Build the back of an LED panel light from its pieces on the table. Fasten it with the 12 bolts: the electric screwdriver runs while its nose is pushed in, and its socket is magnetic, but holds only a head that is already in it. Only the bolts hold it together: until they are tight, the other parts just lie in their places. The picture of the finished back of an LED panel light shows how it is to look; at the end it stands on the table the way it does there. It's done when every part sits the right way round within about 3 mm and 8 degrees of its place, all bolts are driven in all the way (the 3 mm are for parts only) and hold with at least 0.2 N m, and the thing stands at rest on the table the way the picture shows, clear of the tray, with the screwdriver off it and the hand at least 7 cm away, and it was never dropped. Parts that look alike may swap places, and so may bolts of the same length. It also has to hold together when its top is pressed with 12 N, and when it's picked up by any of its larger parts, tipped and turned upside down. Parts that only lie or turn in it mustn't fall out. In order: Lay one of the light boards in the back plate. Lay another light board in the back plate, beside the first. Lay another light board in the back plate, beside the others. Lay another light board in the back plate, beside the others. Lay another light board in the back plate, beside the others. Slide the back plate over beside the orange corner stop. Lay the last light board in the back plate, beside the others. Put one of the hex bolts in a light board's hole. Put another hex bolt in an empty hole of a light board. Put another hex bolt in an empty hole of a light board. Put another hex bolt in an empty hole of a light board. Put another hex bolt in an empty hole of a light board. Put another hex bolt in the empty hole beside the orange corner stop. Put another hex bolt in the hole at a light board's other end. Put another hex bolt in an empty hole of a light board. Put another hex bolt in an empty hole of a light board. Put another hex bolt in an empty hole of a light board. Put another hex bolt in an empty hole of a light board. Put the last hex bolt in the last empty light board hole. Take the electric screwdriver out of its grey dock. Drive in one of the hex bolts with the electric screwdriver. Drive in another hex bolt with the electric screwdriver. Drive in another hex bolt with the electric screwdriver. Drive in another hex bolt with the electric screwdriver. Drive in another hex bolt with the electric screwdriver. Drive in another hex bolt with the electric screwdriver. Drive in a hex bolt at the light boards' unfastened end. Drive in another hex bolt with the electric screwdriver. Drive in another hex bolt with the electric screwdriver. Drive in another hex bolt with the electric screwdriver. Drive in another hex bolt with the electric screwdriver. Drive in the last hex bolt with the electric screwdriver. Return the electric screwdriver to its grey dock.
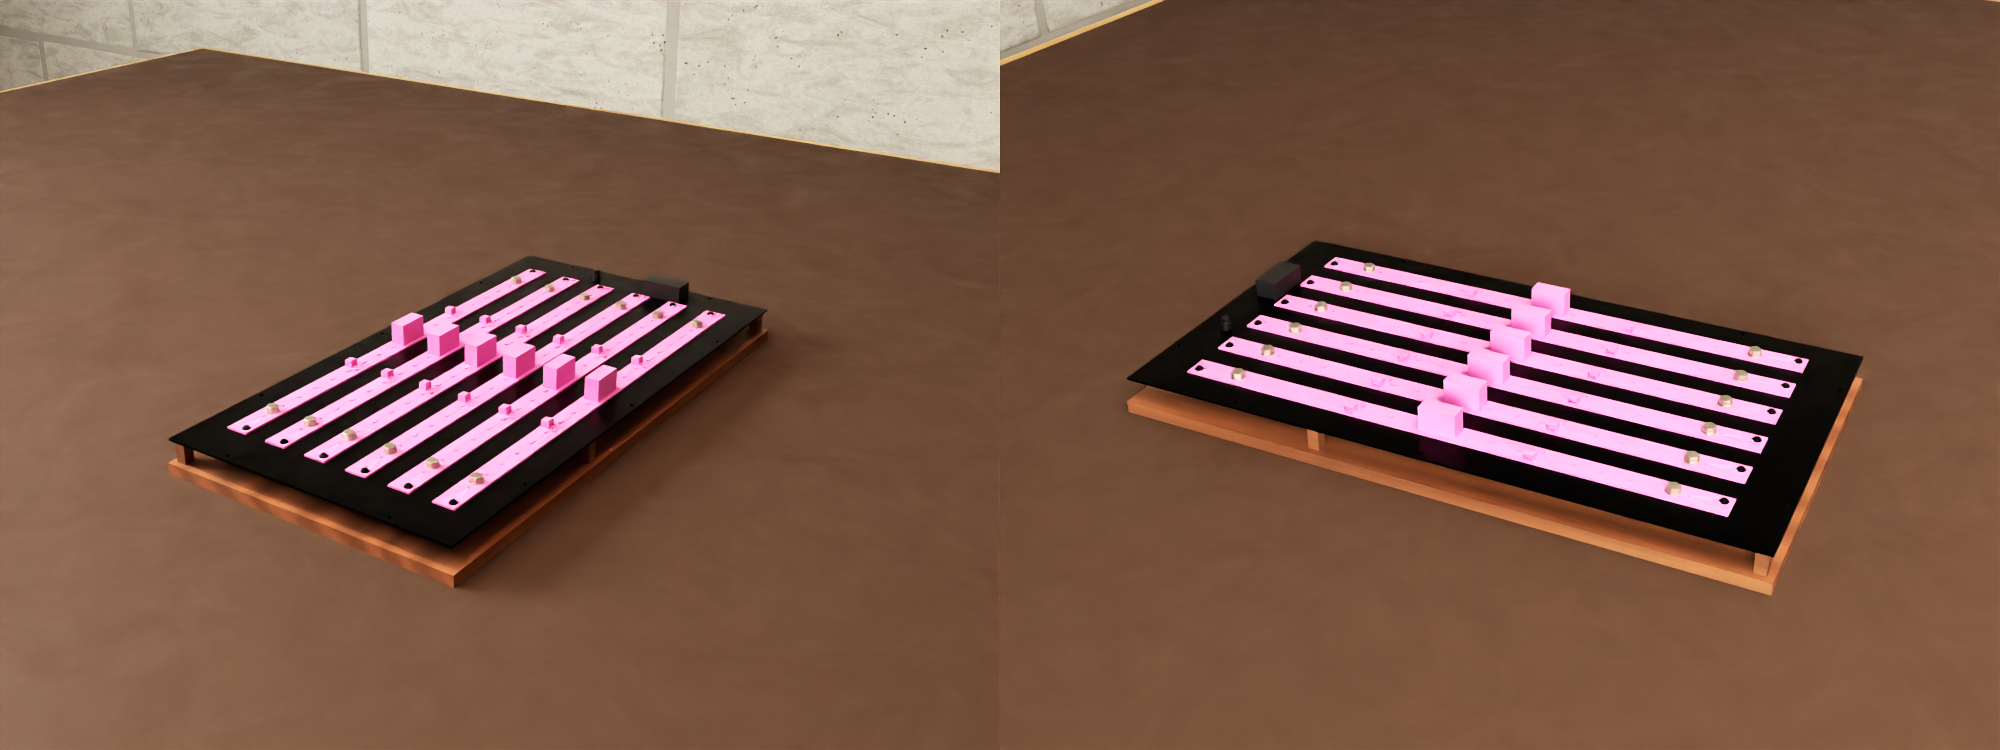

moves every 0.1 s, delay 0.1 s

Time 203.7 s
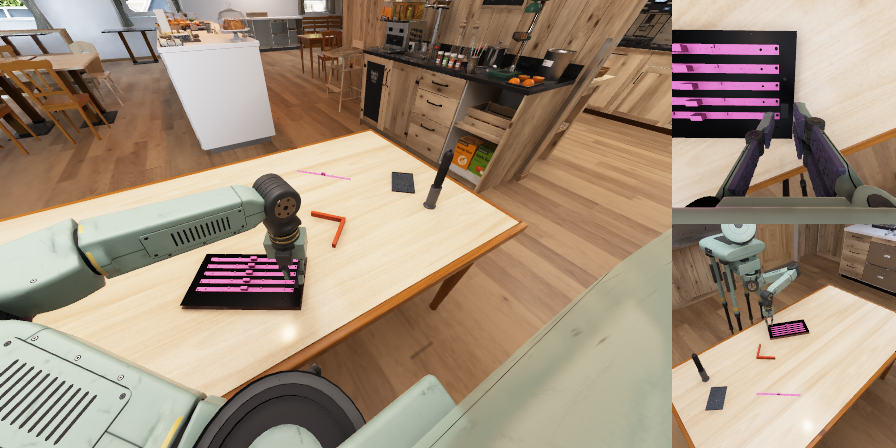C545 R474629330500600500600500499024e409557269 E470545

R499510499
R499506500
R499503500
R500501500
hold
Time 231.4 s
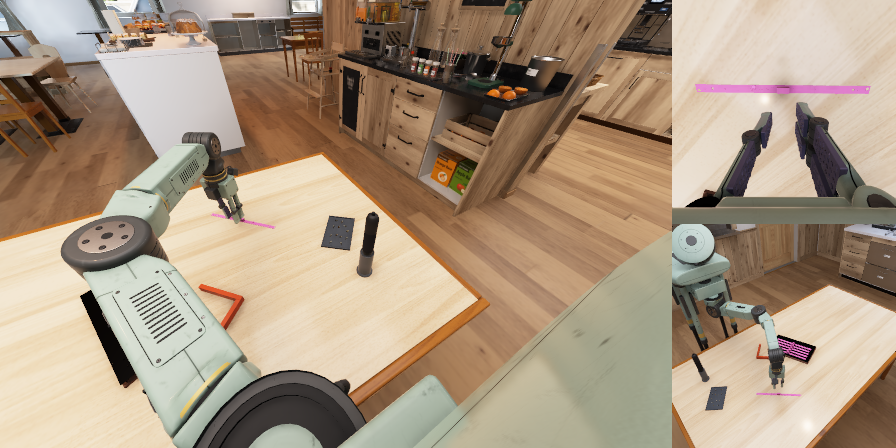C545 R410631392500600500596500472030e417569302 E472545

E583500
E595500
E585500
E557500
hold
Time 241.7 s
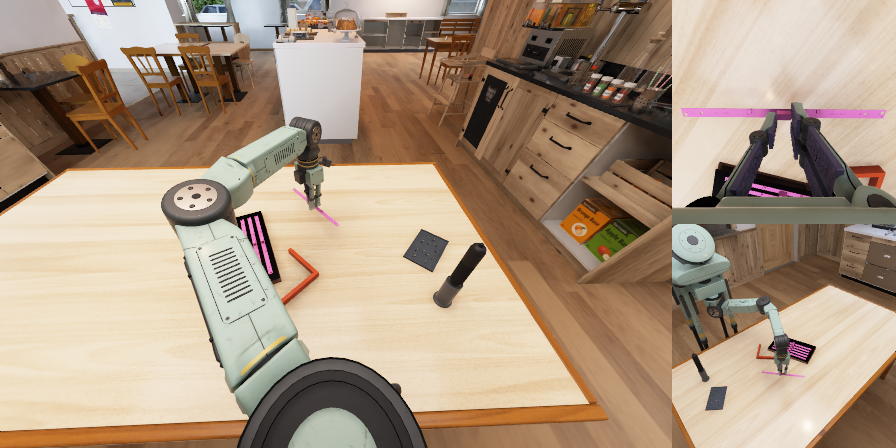C545 R477621397500600501564500423017e444560312 E498545

R456497470499506500500
R457497471499505500500
R459497473499505500500
R459497474499505500500
R459498474499505500500
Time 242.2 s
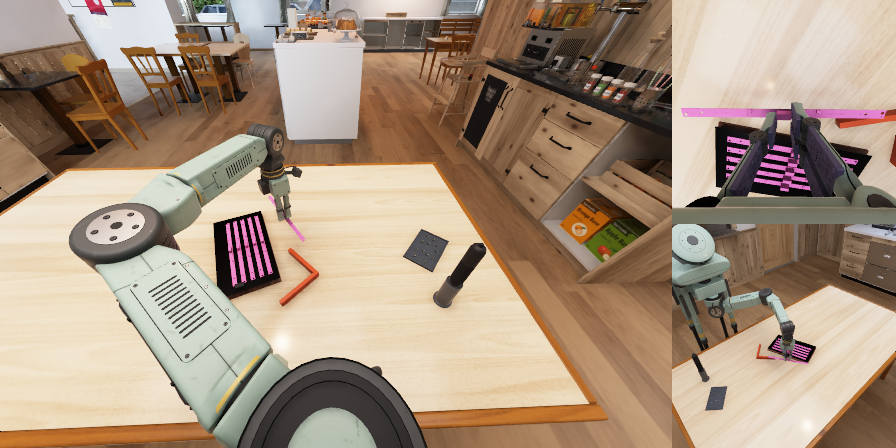C545 R454620381500600500556500417017e428558295 E498545

R459500473500506500500
R461501473500506500500
R460502472499505500500
R459503471499505500500
R459502471500505500500
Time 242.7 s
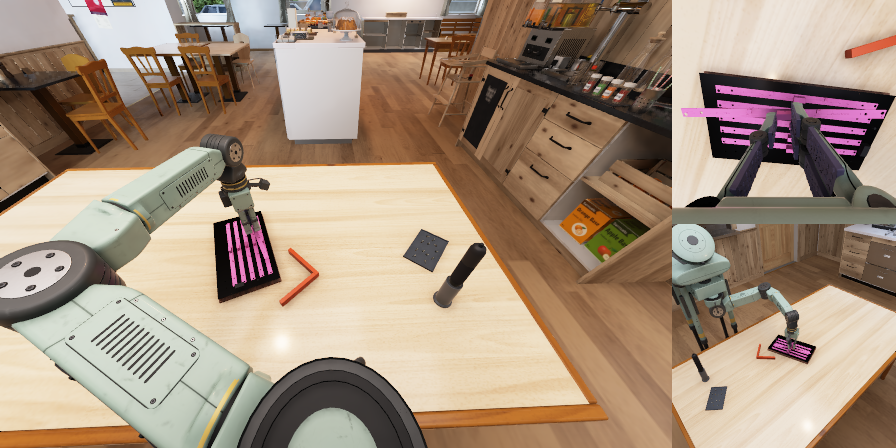C545 R432620366500600500547500412017e419558277 E498545

R461501472500505500500
R464503475499505500500
R469508479499504500500
R478514485500503500500
R488516492
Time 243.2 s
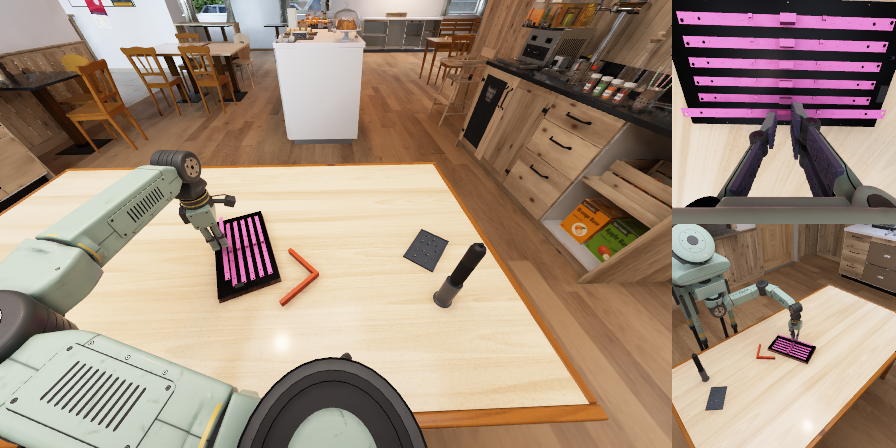C545 R415623354501600499540499409017e415560265 E498545

R495513497
R499508500
R500504501
hold
hold
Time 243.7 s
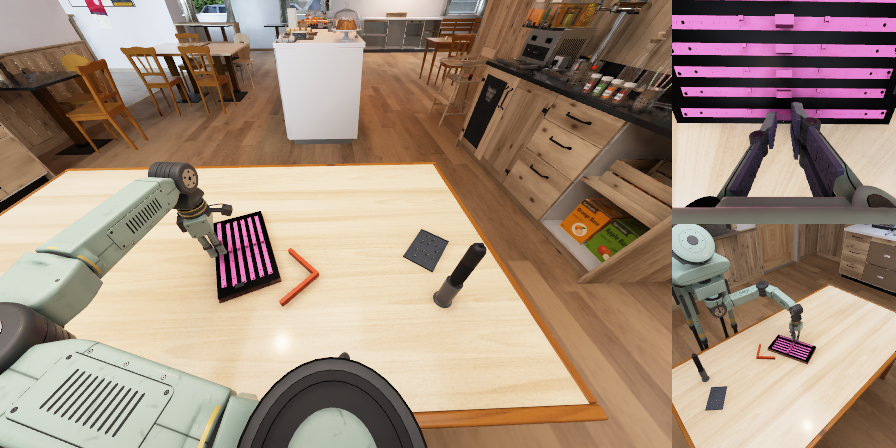C545 R413628353501600500540499408017e414563263 E498545

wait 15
R501500500
R501501500500500499500
R500502500
R500503500
R500503500
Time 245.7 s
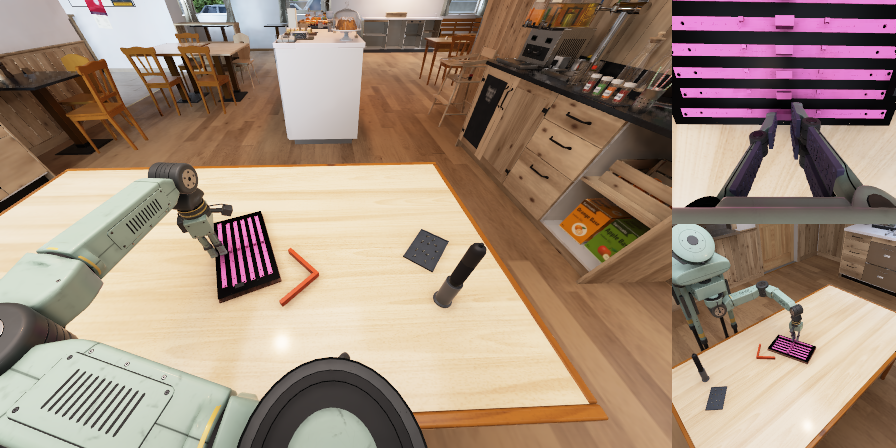C545 R413629353501600500540499408017e414563263 E498545

R500504500
hold
hold
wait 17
R500501500
R499501500501500499500
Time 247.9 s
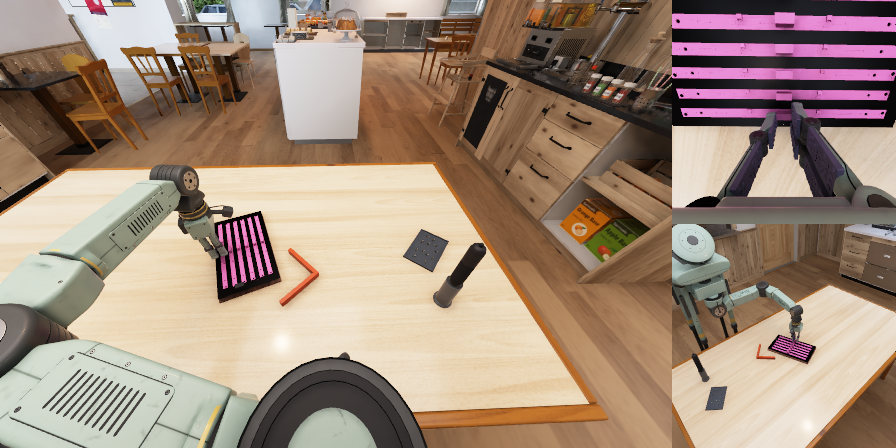C545 R413630353501600500540499408017e414564263 E498545

R499502499
hold
R501501500
R501501500
hold
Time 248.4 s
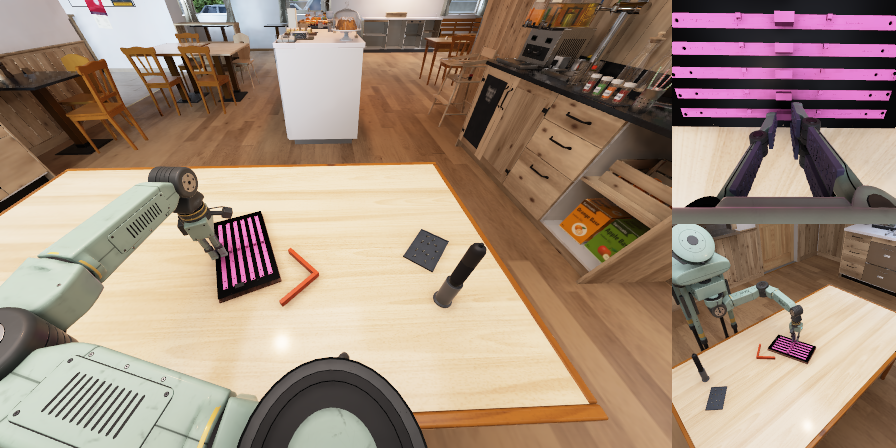C545 R413630353502600500539500408017e413565263 E498545

R500501500500500500514
R500501500500500500511
hold
hold
hold
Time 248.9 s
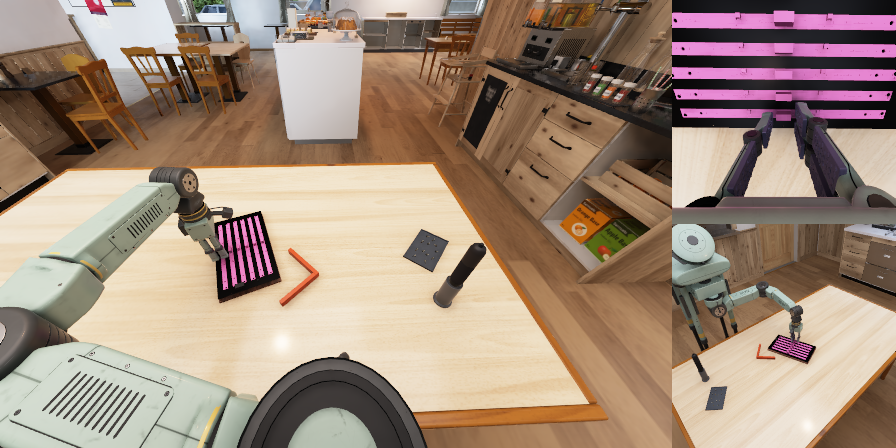C545 R413631353502600500539499408028e413565263 E498545

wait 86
R500499500
R500497500
R502494500500500500482
R507490501500501500500
R515486502500503500500
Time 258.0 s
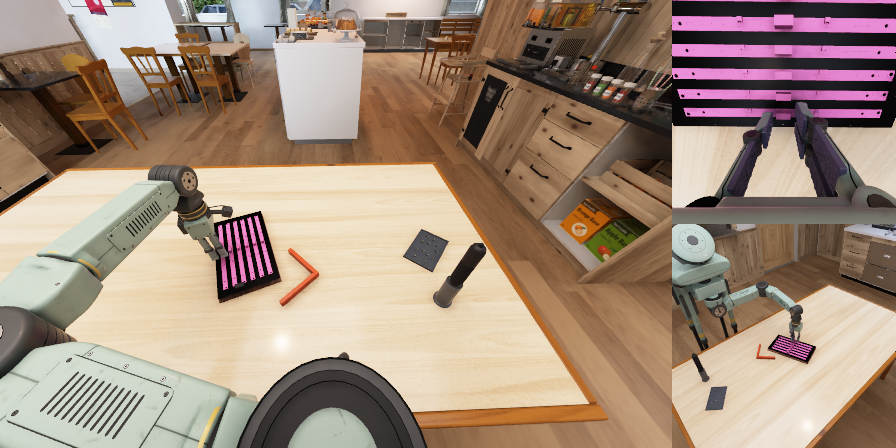C545 R414628353502600500539500408022e414563263 E498545

R528487505500506500500
R539488507500508500500
R545487506499508500500
R548484504499509500500
R547486503500510500500
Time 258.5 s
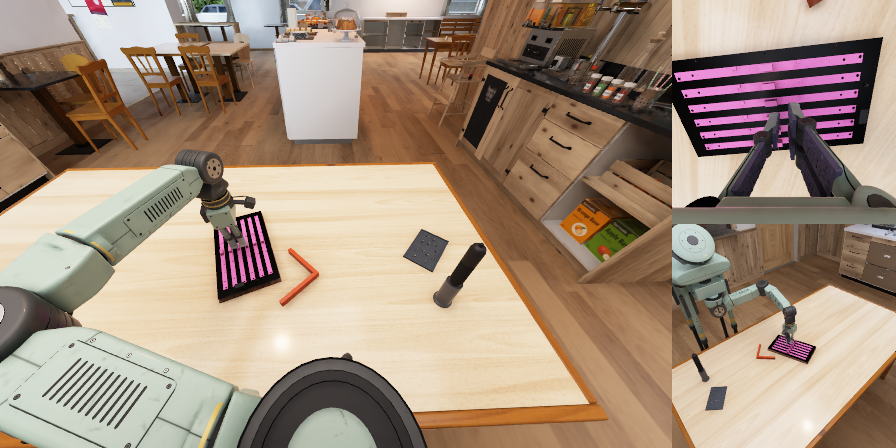C545 R434620356502600500526499403010e416558268 E498545

R547488504500509500500
R547489505500509500500
R548489505500509500500
R550489504500510499500
R548489503500510499500
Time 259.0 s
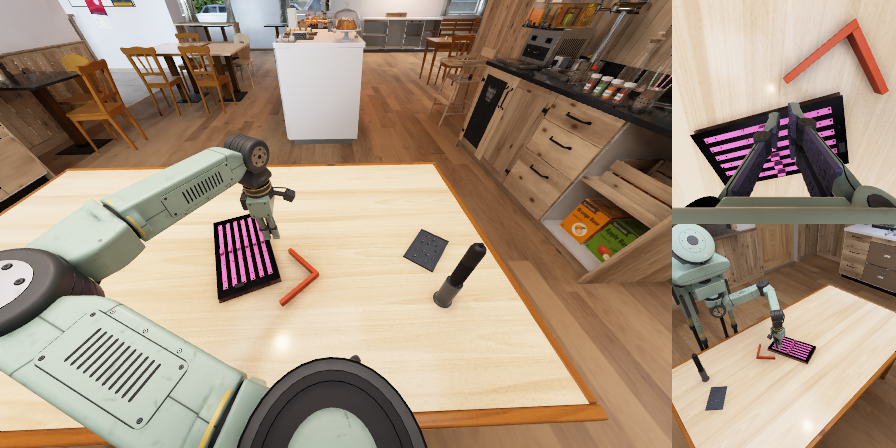C545 R460614358501600500508500400010e420554277 E498545

R549491503500510500500
R549494504500509500500
R551495505500509500500
R549496504500509500500
R549497504500510499500
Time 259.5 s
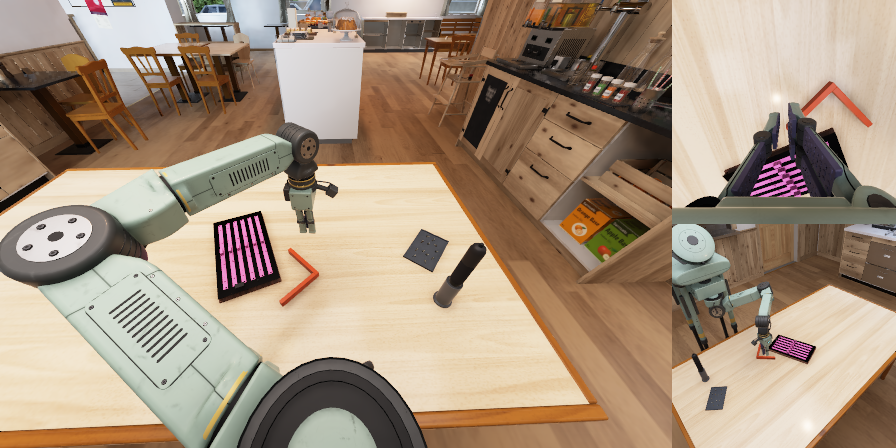C545 R487611360500600500491500400010e428551292 E498545

R550498505500510499500
R548500505500509500500
R549501504500510500500
R549502504500510500500
R549503504500510500500
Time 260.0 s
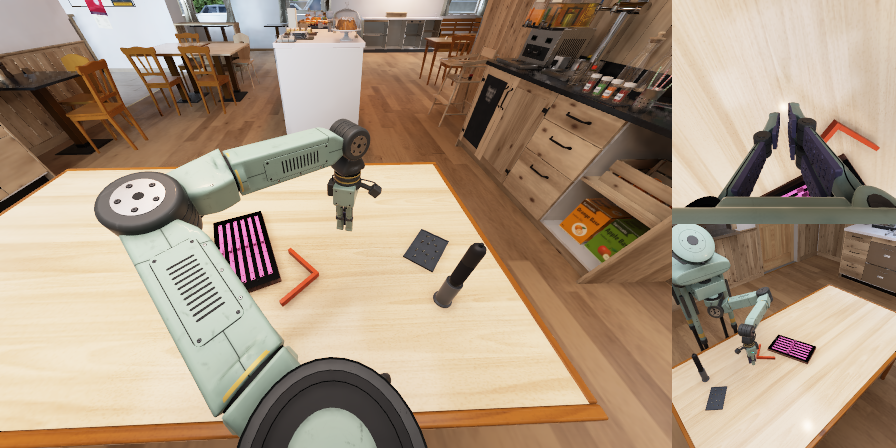C545 R514611363500600499472499404010e442550309 E498545

R550504504501510500500
R550504505501509500500
R550504506500509499500
R550505507500509499500
R549506506501509500500
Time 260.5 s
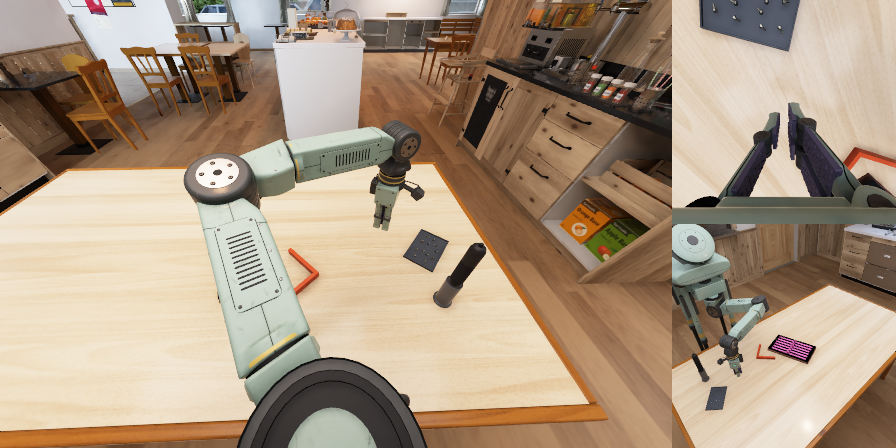C545 R541613366500600499456499410010e462552323 E498545

R549506504501510500500
R546507504501509500500
R542507504500508499500
R532506503500506499500
R519503502501504500500
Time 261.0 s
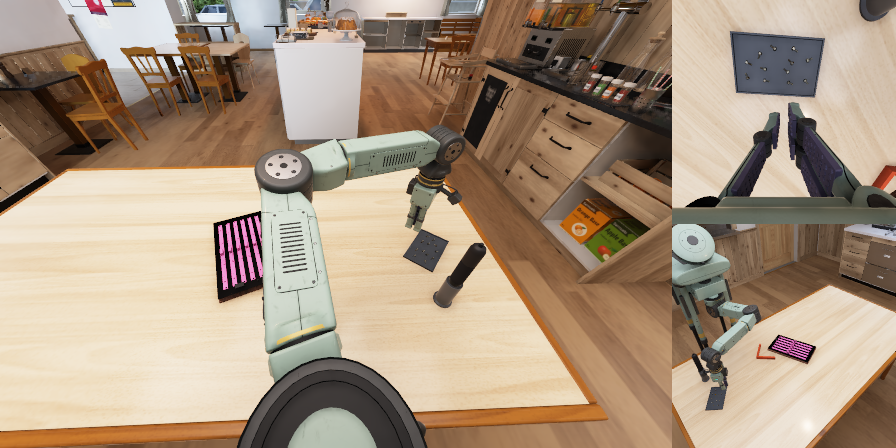C545 R565616368499600499442499418010e483555331 E498545

R508501501
R502500500
R500500500500500499500
hold
hold
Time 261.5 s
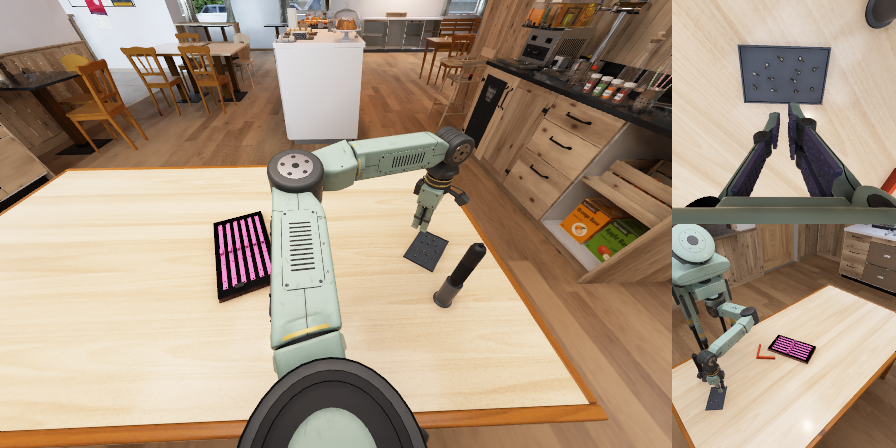C545 R567617368500600499441499419010e485555331 E498545

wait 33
R500500499500498500508
R499500498500494500500
R498501497500487500500
R498501496500478500500
R499502495500471500500
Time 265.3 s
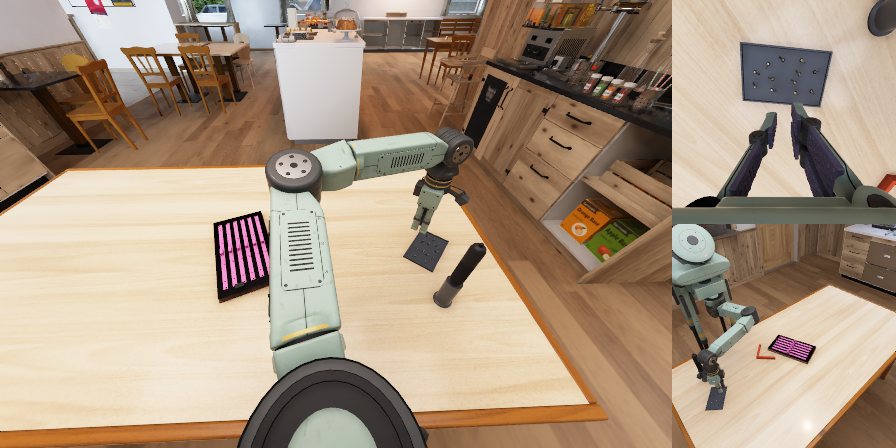C545 R566617367500600500453500412018e484554331 E498545

R499503495500467500500
R498503494500466500500
R498503494500465500500
R499504494500465500500
R499505494500465500500
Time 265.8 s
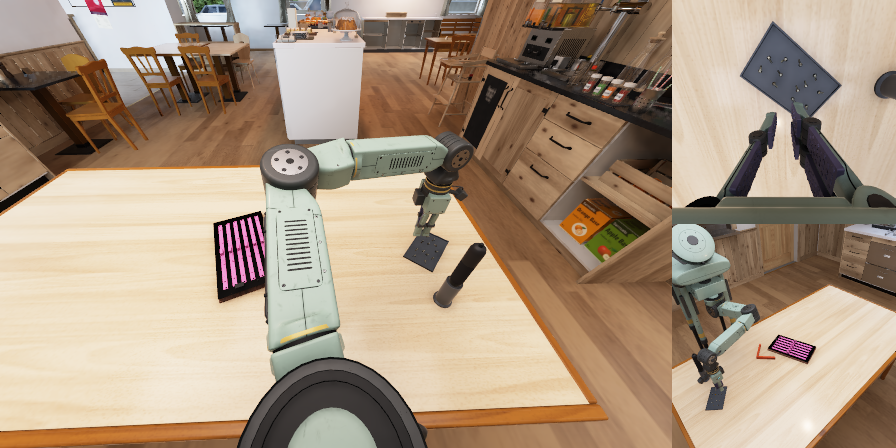C545 R566618364500600500513500401018e482551330 E498545

R499505494500465500500
R500504494500465500500
R501504495500465500500
R500504495500464500500
R500505495500465500500
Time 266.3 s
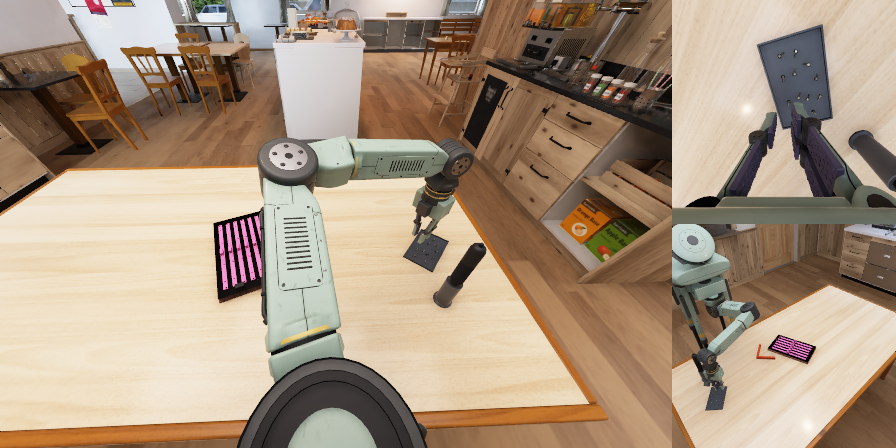C545 R566621361500600500571500430018e482548329 E498545

R500505494499465500500
R501505495500465500500
R501505495500464500500
R501505495500465500500e499502500
R500506495500465499500e496510503
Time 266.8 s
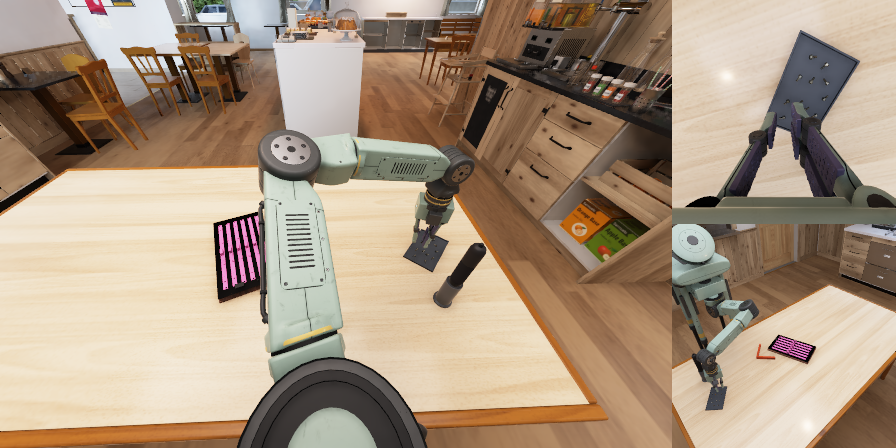C545 R566624358500600500599500488018e483546328 E498545

R500507495500465500500
R501506496500465500500
R501506495500465500500
R500507496500464500500
R500508497500465500500e501499499
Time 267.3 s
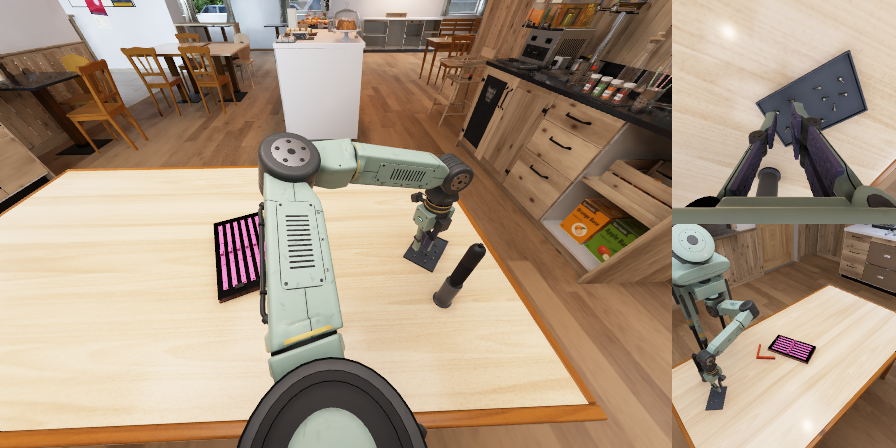C545 R566628356500600501586500551018e483546328 E498545

R501507497500464500500e498510502
R500507498500465500500
R500507498500467500500e499504502
R500506498500472500500
R500505498500480500500
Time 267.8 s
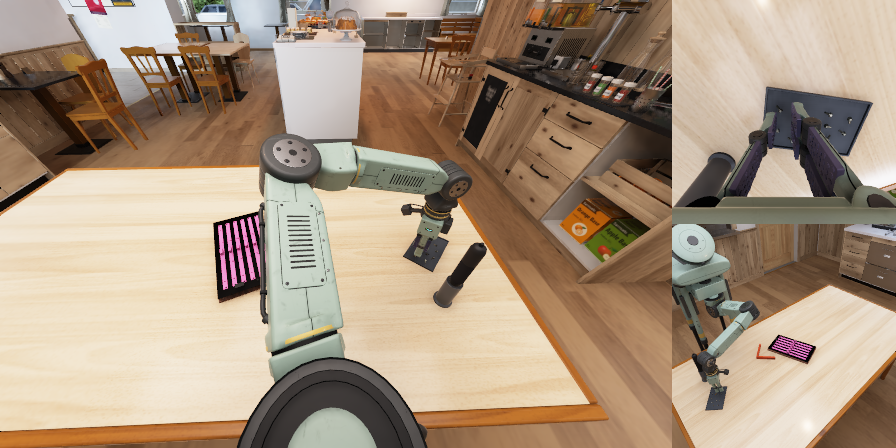C545 R567631354500600501539500592018e483548329 E498545

R500503499500488500500
hold
hold
R499500500500500500500
hold
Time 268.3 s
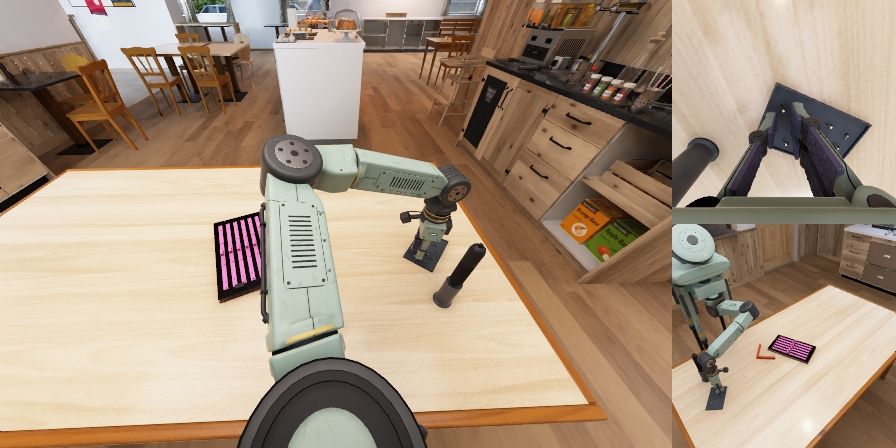C545 R567633354499600501524499597018e483548329 E498545

hold
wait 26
R500500500500500500492
R499502500
R499504500500500499500
R498505500
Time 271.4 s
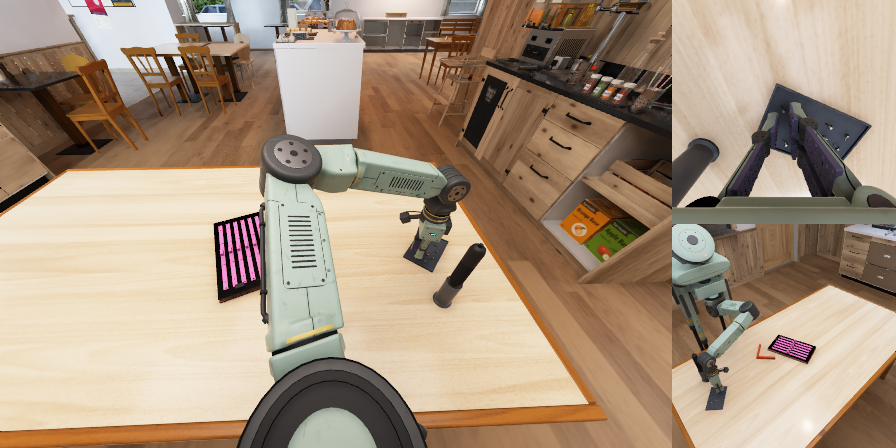C545 R566633354500600501524499597010e482548329 E498545

R499505500
R500505500
R501504500
R501504500
R501504500
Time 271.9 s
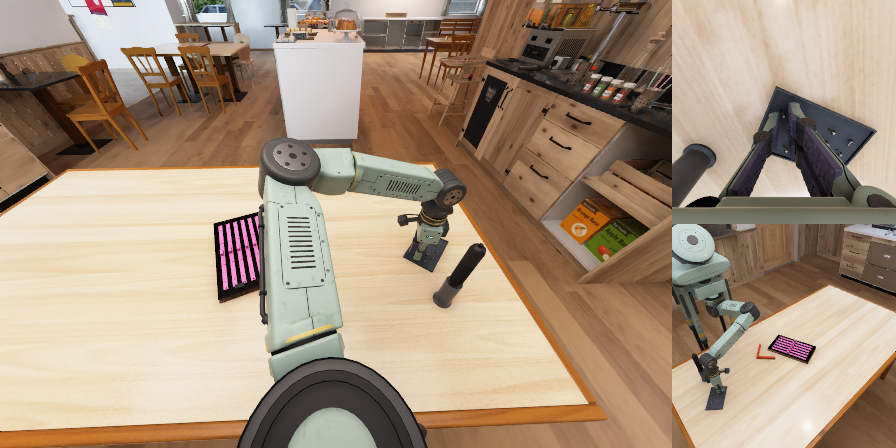C545 R566635354500600501524499597010e482550329 E498545

hold
R500502500
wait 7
R500501500
R500500500500500500495
R500500500500500500495
hold
hold
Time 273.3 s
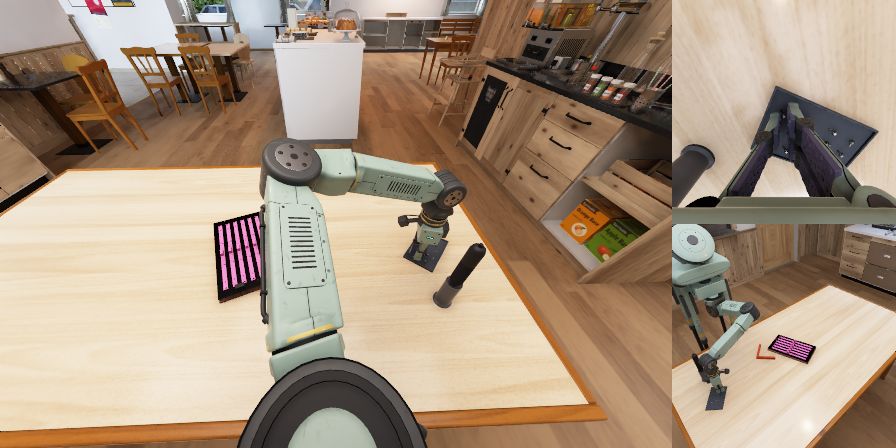C545 R566636354500600501524499597007e482550329 E498545

hold
hold
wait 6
R500499500
R500497501
R498494500500501500500
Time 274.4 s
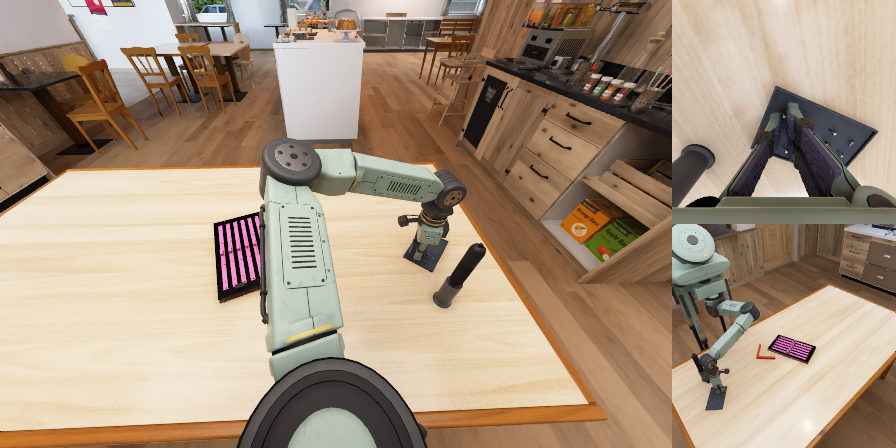C545 R566635354500600501524499597006e482549329 E498545

R492490497500504500500
R483487494500510500500
R471486491500517500500
R461487489500522500500
R456489488500525500500e453508483
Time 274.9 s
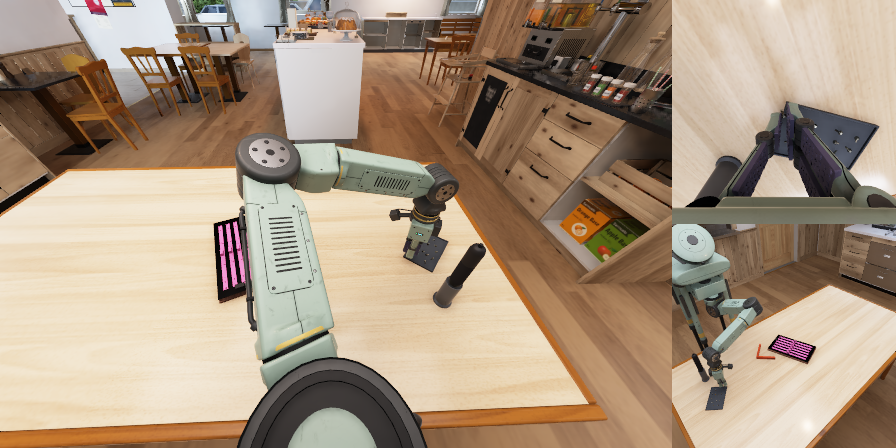C545 R554629351501600501546499589006e470545324 E498545

R454489488499527500500e451515481
R455489488499527500500
R456489488500527501500
R455489487500528501500
R454490487499528501500
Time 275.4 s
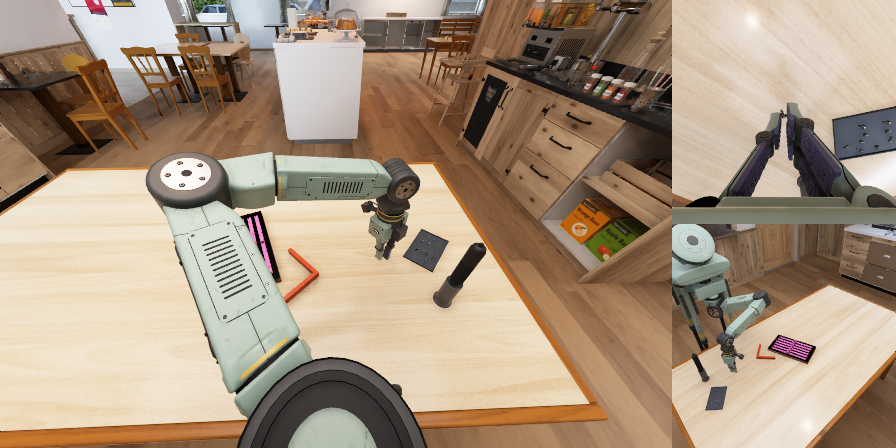C545 R530622344501600501583499555006e446548311 E498545

R451491487499528501500e461507465
R452493487499527500500
R450495487499528500500
R450497488500528501500
R452498489500528501500
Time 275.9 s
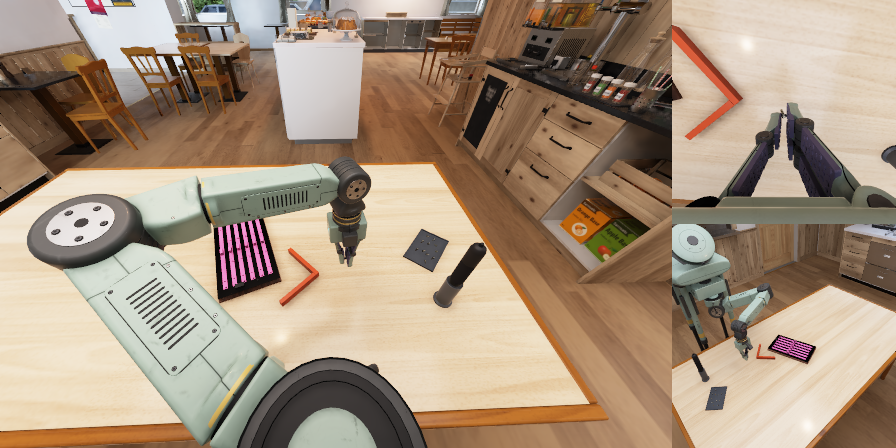C545 R503619337501600501600499506006e426552289 E498545

R452498488500529501500
R451498489500528501500e480505455
R450500488499528501500
R453501488499528500500
R455503489500528500500
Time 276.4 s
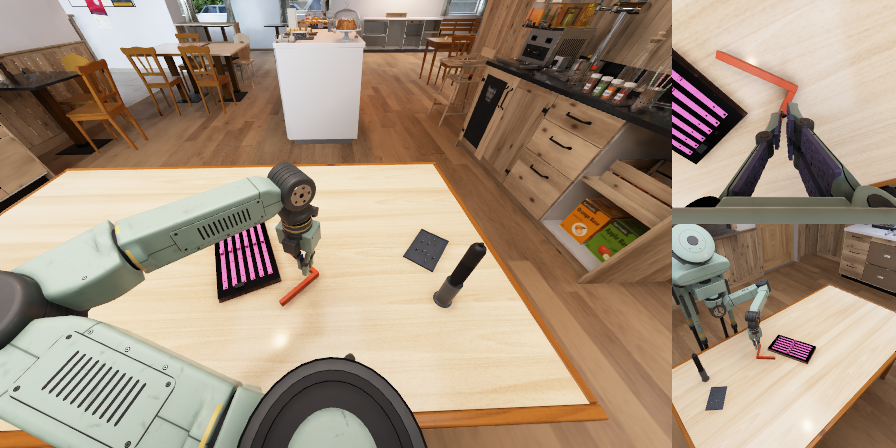C545 R477618330501600500589499455006e415557265 E498545

R455506490500529501500
R454507490500529501500
R453507488500528500500
R451506487500528501500
R451506488500528501500
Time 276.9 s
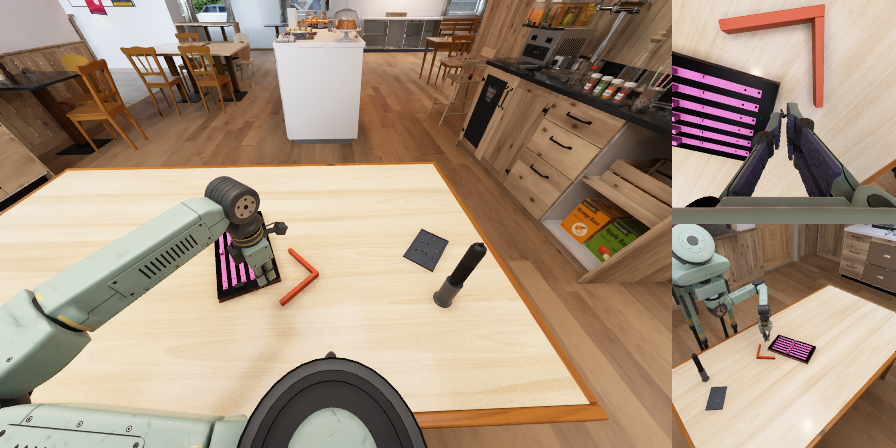C545 R451621324501600500555500416006e411566243 E498545

R451508489500528501500
R452508489500528500500
R457509490500526501500
R465511492500522501500
R476511494500516501500
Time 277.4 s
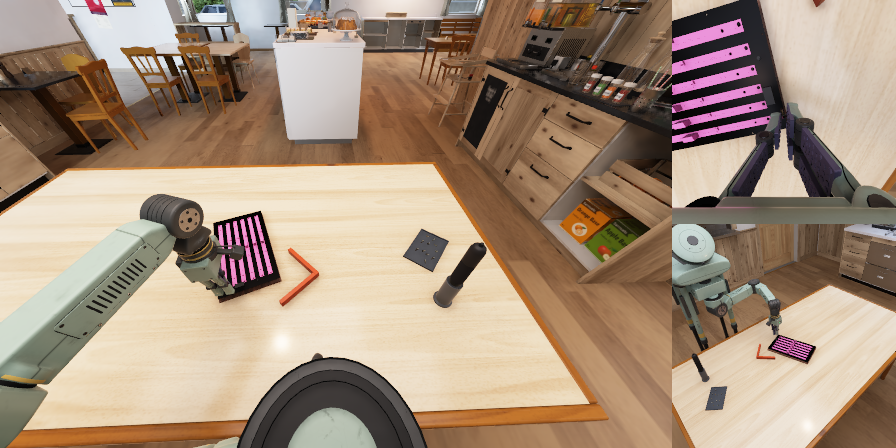C545 R428626319500600500510500400006e412571230 E498545

R488509497500509501500
R495507498
R499504499499501500500
hold
R500499501500500500500
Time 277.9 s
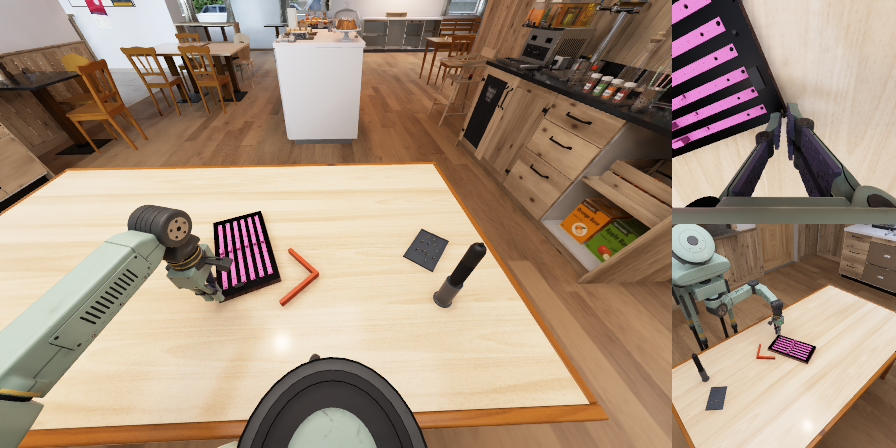C545 R424629317500600499501499400006e412573229 E498545

hold
R500500500
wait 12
R500501500
R499503500
R499503500
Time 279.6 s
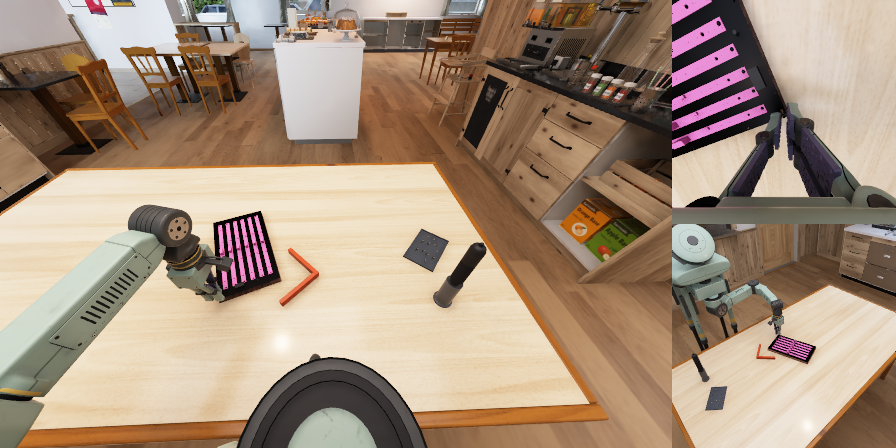C545 R424630318500600499501499400006e412573228 E498545

R499503500
R500503499
hold
R500502500
hold
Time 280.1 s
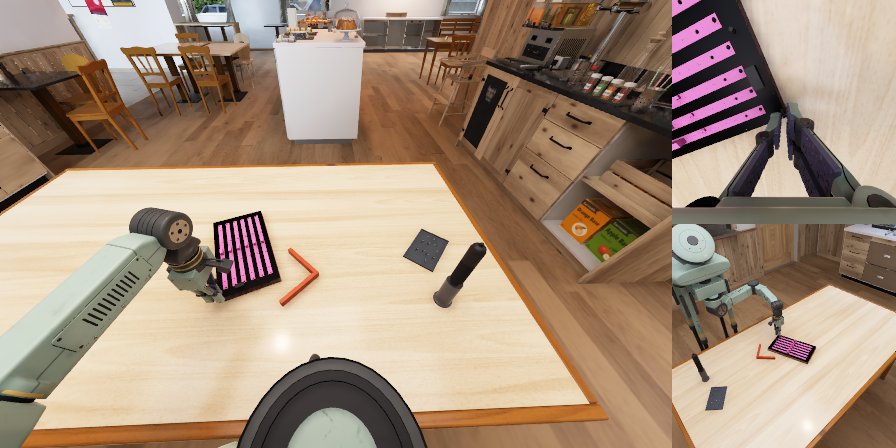C545 R424631317500600499501499400006e413574228 E498545

R500501501
R500501501
R500502500
R500502500
R500500500
hold
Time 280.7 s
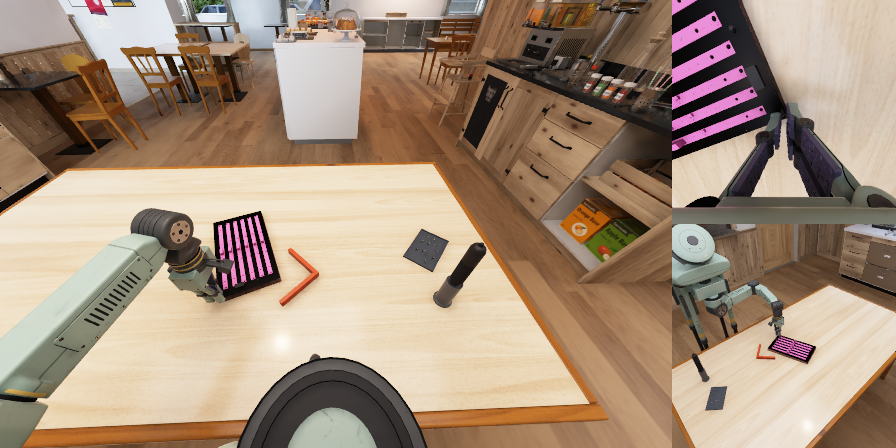C545 R424631318500600499501499400006e412574228 E498545

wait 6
R500500500500500500504
hold
hold
hold
R500500500500500500505
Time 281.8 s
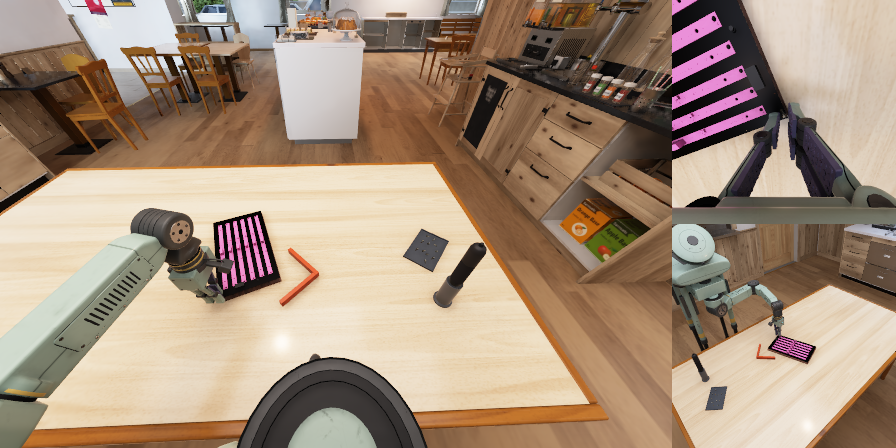C545 R424631318500600499501499400010e412574228 E498545

R500499500500500499500
R500499500500499498500
R500498500500496493500
R501497500501494487500
R500497500502491481500
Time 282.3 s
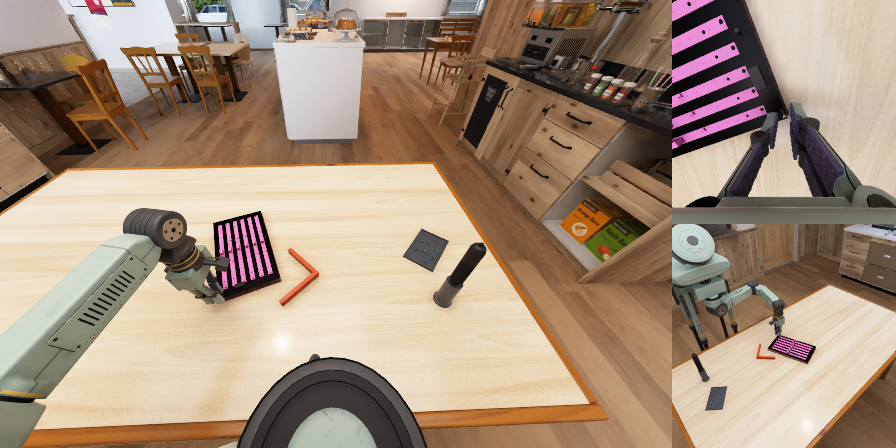C545 R424630318511599500506499400015e413576227 E498545

R500498500503489476500
R500499500504487474500
R500500500505487474500
R500500499507487473500
R500501499508488474500
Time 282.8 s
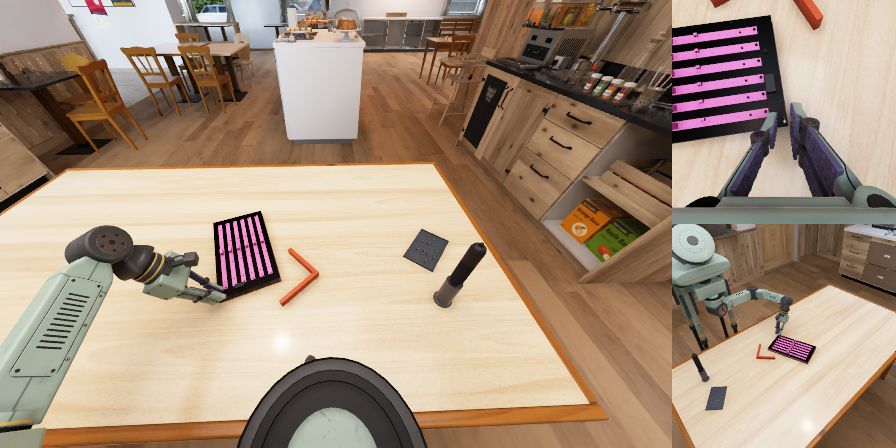C545 R424630317554583516529499404015e416591222 E498545

R500501498509491474500
R499502497510493474500
R498502498511496474500
R498502499511499476500
R499503499509500480500
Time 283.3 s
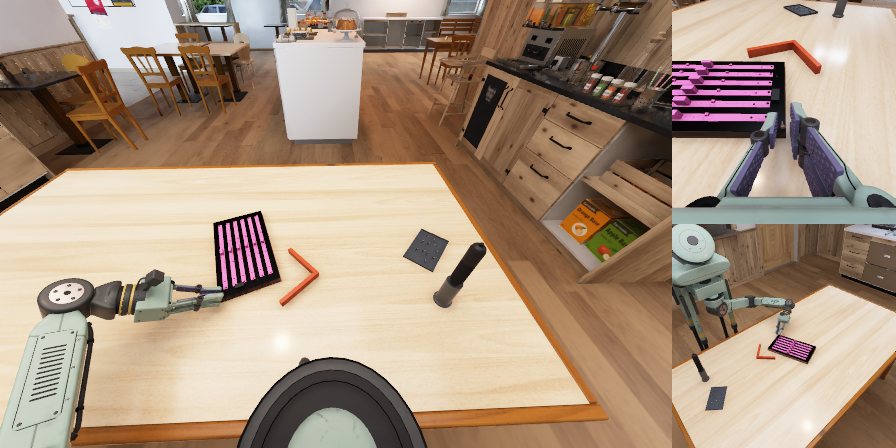C545 R424631316582545535539500408015e422611219 E498545

R500502500506500486500
R500501500503500493500
R500501500501500497500
hold
hold
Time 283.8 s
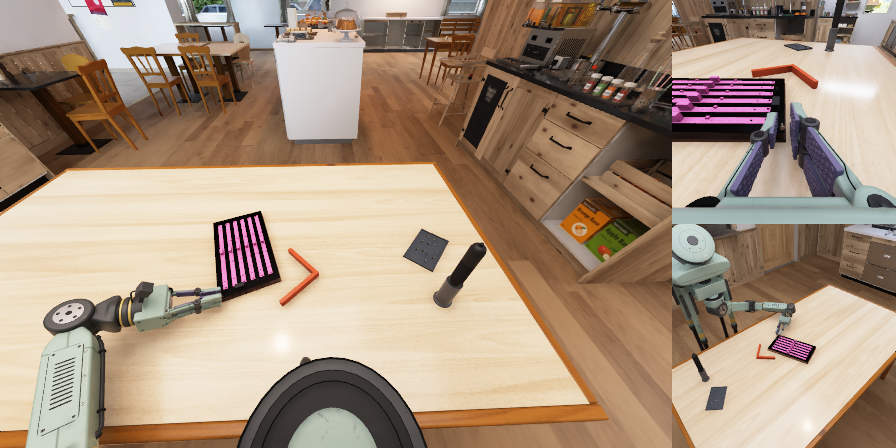C545 R424631316588531537539500408015e424616221 E498545

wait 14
R500500500500500500496
R500501500500498500500
R500503500500496500500
R501503500500495500500
R501502500500495500504
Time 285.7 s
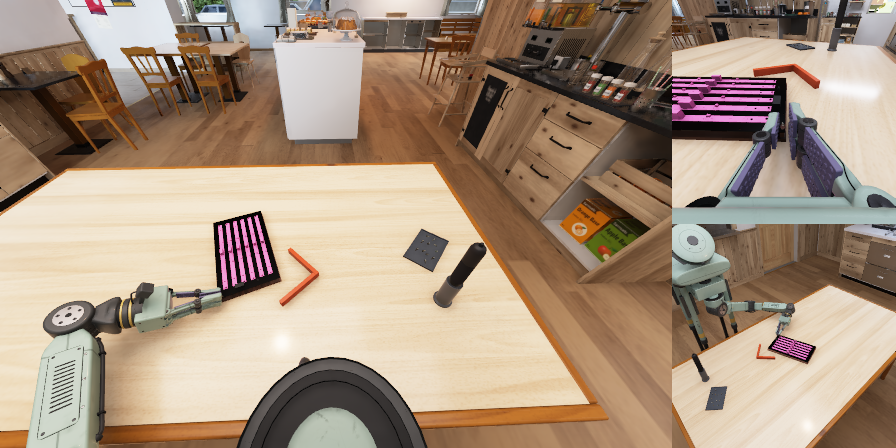C545 R424632316586531541543500410012e426617219 E498545

R500502500
R499501500
R499501500500499500500
hold
hold
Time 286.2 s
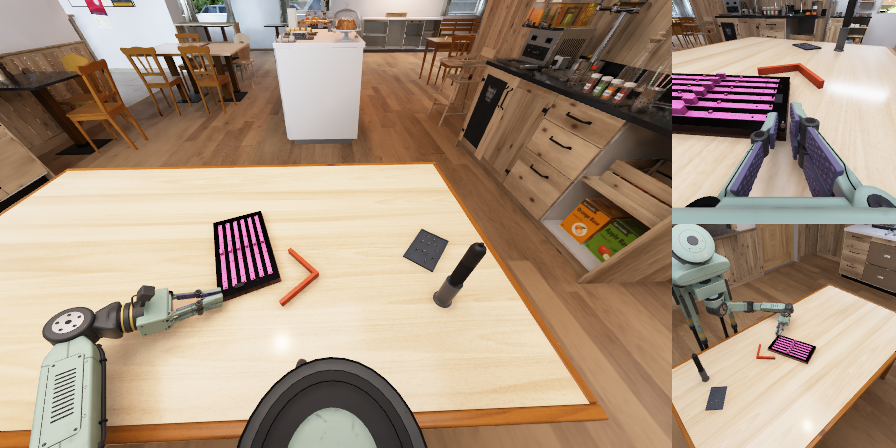C545 R424632316584530544547500411015e427619217 E498545

hold
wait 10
R499501500500500500496
R499501500500501500500
hold
hold
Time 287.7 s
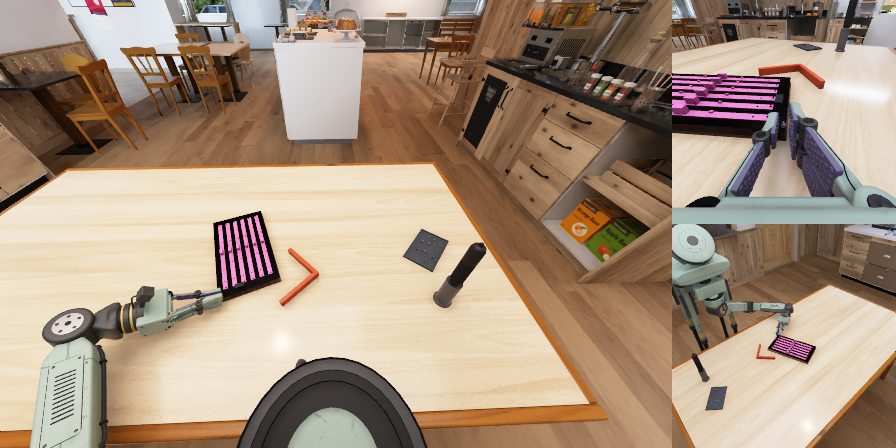C545 R424632316585530544546501411011e427618218 E498545

R499500500499500500496
hold
R500500500500501501497
hold
R500500500500500500500
